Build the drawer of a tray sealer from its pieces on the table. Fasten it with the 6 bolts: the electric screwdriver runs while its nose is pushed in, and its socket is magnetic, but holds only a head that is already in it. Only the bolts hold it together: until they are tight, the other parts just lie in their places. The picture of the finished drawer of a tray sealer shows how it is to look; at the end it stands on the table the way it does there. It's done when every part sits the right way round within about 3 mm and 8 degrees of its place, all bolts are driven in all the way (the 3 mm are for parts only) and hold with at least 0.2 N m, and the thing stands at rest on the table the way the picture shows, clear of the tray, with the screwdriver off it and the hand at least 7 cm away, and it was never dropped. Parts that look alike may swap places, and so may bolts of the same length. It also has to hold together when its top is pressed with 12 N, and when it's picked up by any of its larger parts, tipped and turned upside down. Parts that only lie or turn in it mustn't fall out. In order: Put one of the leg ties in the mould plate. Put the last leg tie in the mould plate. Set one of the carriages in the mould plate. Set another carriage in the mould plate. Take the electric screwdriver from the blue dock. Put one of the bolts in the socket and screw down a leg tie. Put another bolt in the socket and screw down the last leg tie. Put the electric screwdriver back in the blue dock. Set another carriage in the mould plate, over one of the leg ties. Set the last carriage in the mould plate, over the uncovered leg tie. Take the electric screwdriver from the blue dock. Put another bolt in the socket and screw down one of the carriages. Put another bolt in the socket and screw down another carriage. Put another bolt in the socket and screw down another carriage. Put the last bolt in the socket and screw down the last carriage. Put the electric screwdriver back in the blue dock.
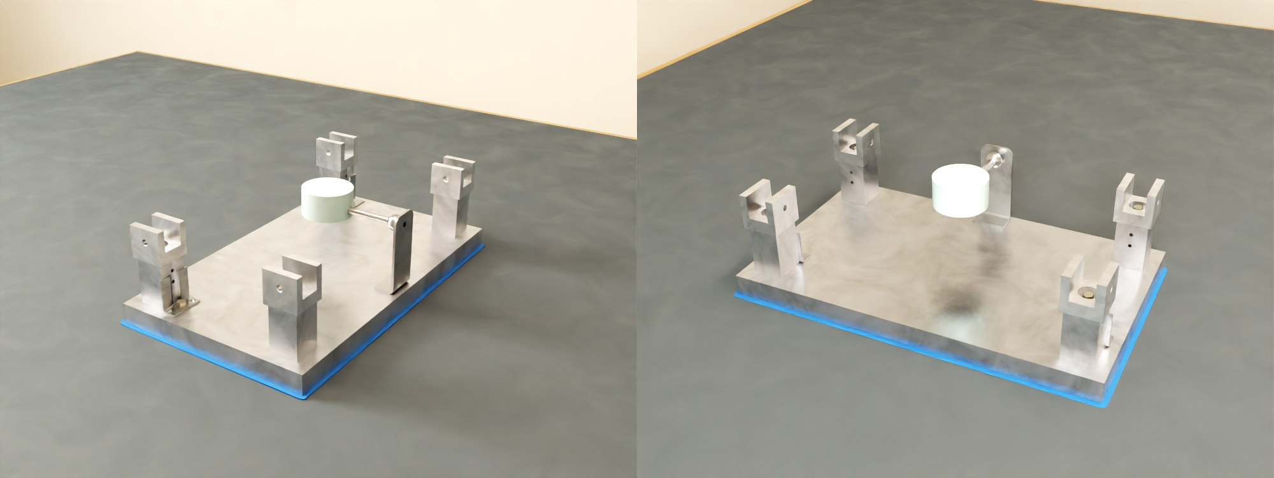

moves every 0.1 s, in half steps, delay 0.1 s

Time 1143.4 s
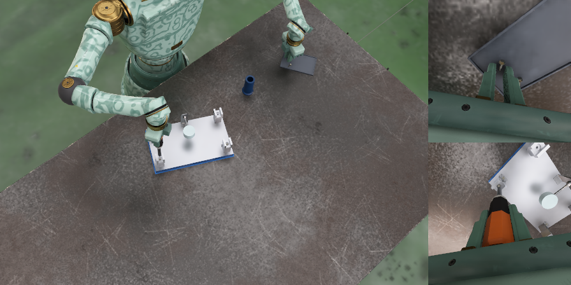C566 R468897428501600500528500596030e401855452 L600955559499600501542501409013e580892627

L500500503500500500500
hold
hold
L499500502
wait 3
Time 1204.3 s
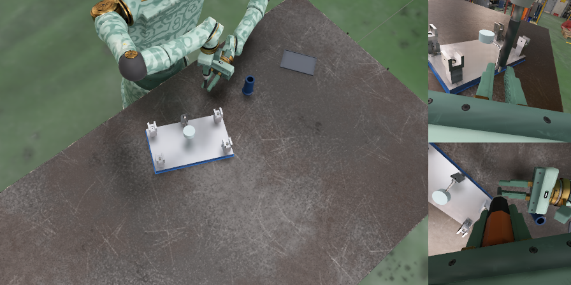C566 R509892499501600499528500596030e451828459 L509927498449519416414500552015e568913612

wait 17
R499496502
R497490500
R494484498 L500498503
R483480489 L507498511
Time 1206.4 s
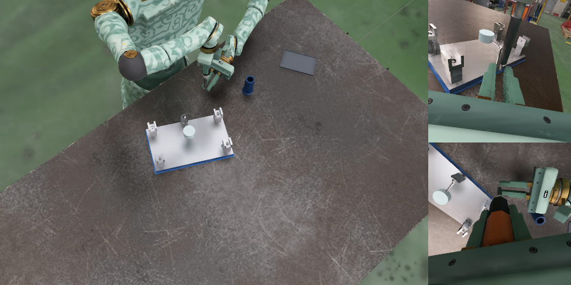C566 R509890499501600499528500596030e450827460 L509927499449519416414500552013e568913612

R470478480 L514498520501500498500
R452484464 L527498533505500497500e533462526
R436492451 L539496544510500495500
R421500438 L555492549516500490500
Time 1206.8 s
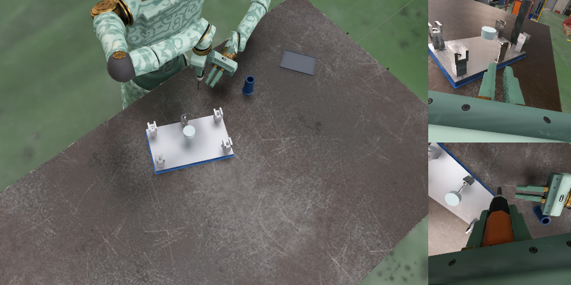C566 R502888493502600499528500596030e442826457 L514926504450522416414500551013e571909616

R414506432e390532475 L571492552522502487500
R411506432 L582492554527502484500
R413504436 L592492555530500481500
R411504438 L595490558530500481500
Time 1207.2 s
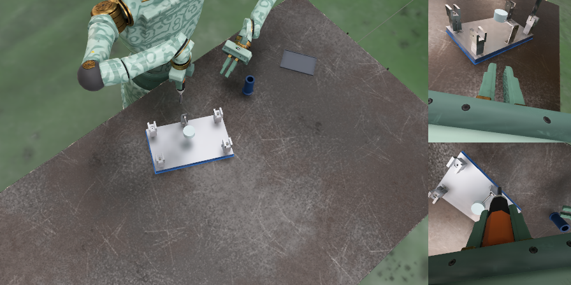C566 R484889479502600500528500596030e420832452 L530925515453541422414500552013e582891625

R410510436 L594490562531502482500
R415514436 L594490562532502480500
R424514441 L596492560532500480500
R444518455 L600492561532500480500
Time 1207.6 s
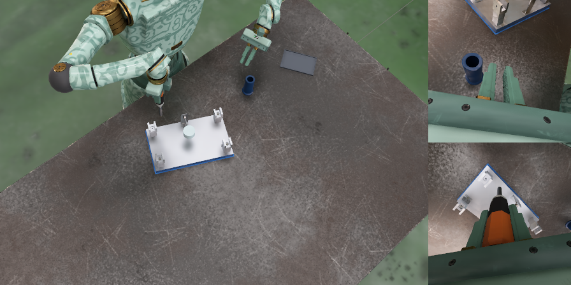C566 R464892464502600500528500596030e392842456 L553924530462566435414501552013e585871637

R464524472 L600492564531500482500
R480522486 L599492569531500482500
R492516494 L596490569532502480500
L587488561528502482500
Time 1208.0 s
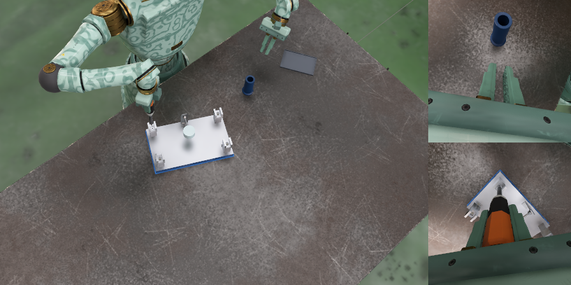C566 R459896460501600499528500596030e387846458 L571922542470581450414501552013e583865642

L576490549526500485500
L554492535520500488500
L534492521512500492500
R499498502 L517496511507500495500
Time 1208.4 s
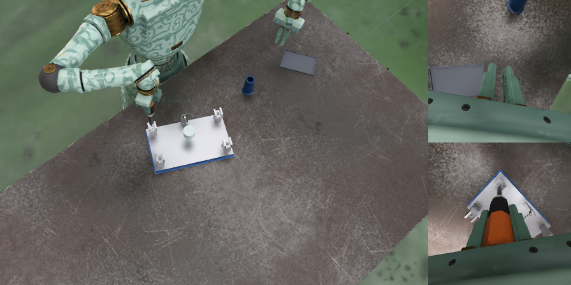C566 R459897460501600499528500596030e386847458 L585921552478591464415501552013e582862643

hold
hold
hold
hold
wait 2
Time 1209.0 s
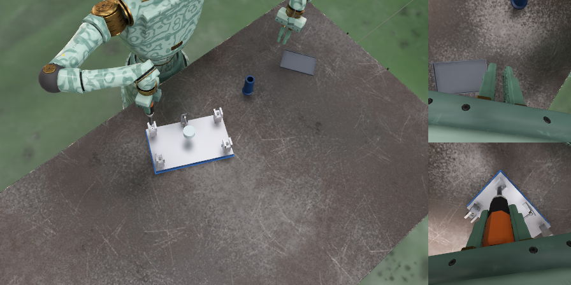C566 R458897460501600499528500596030e386847458 L587920553480592465415501552013e583862643

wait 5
R502498501
R503500503
R503506503
R500512503
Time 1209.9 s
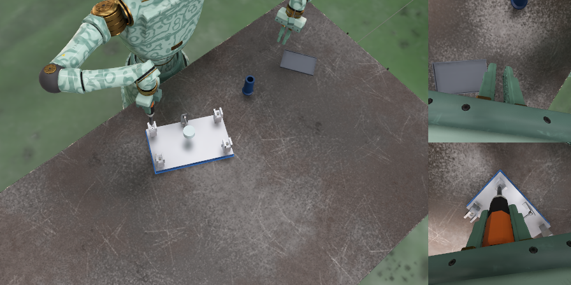C566 R459898460501600499528500596030e387847458 L587920553480592465415501552013e583862643

R499514502
R500510500
R500506500
R500504500
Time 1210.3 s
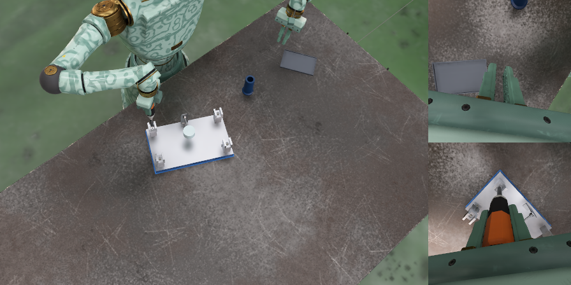C566 R459901460501600499528500596030e387848457 L587920553480592466415501552013e583862643

hold
R497498500
hold
hold
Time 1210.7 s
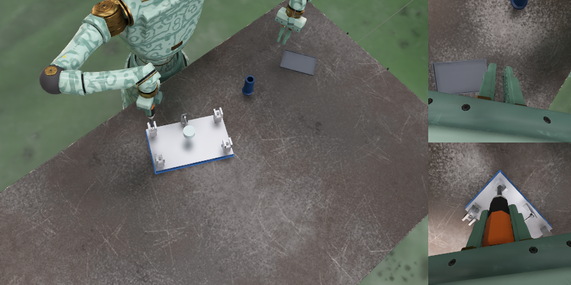C566 R459901460501600499528500596030e387848457 L587920553480592465415501552013e583862643

hold
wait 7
R502498501
hold
R502500501
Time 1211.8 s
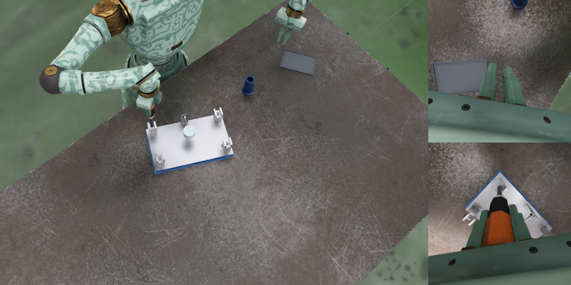C566 R459901460501600499528500596030e387848457 L587920553480592465415501552013e583862643

R500502500
R499504502
R499504502
R497506503
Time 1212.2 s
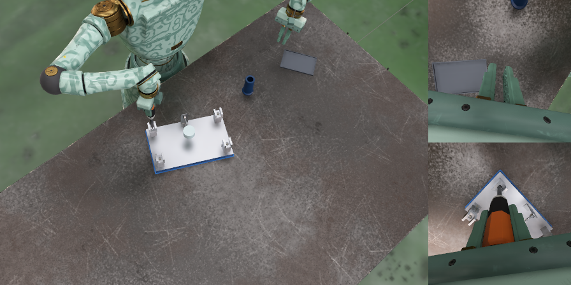C566 R459903460501600499528500596030e387849457 L587920553480592466415501552013e583862643

R499506502
R500508503
R500508503
R500506503
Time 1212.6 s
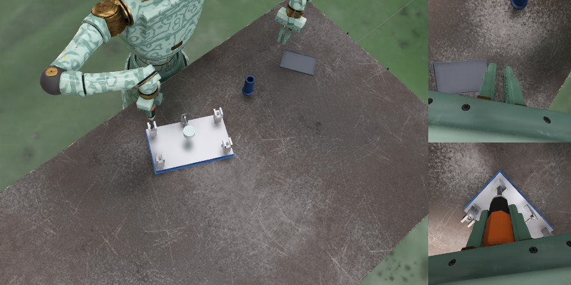C566 R459905460501600499528501596030e387849457 L587920553480592466415501552013e583862643

R499498502
hold
hold
hold
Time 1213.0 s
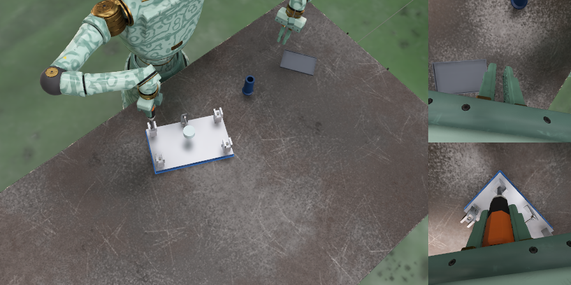C566 R459905460501600499528501596030e387849457 L587920553480592466415501552013e583862643

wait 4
R500502503
R500506503
R500508503
R499508502
hold
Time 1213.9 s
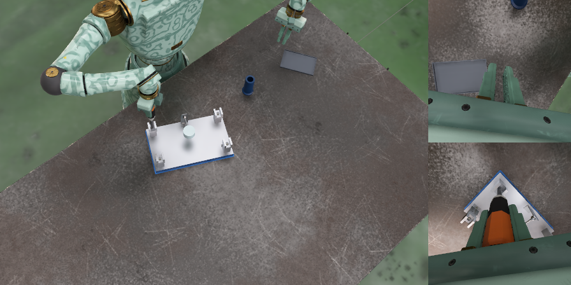C566 R459905460501600498528501596030e387850457 L587920553480592465415501552013e583862643

R499506502
R499508502
hold
R499508502
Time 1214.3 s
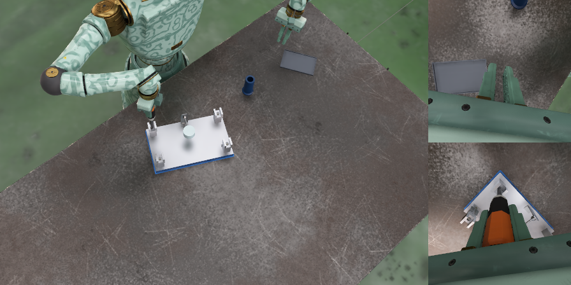C566 R459906460501600499528501596030e387850457 L587920553480592465415501552013e583862643

hold
R499508502
hold
R499508502
